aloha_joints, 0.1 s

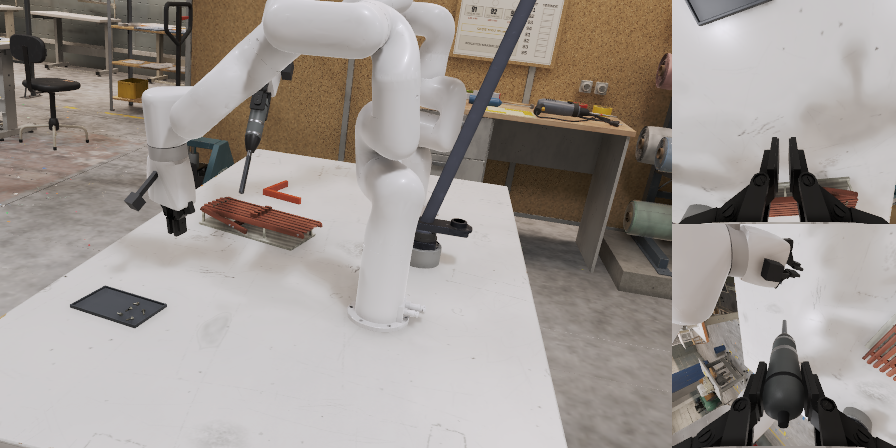R joints 55 -2 -11 110 40 51 19, 397 128 355, -6 64 -76, 7 -76 -65, 35. L joints -27 8 27 127 5 49 63, 507 306 118, -6 -13 -99, 91 -41 0, 10. Camera -17 1429 593, 15 -93 -35, -97 -20 10
[-0.471, 0.138, 0.479, 2.224, 0.090, 0.858, 1.094, 0.11, 0.969, -0.030, -0.194, 1.924, 0.693, 0.890, 0.328, 0.40]

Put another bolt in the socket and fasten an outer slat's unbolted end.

[-0.483, 0.143, 0.448, 2.228, 0.114, 0.832, 1.199, 0.11, 0.968, -0.032, -0.194, 1.925, 0.696, 0.890, 0.328, 0.22]
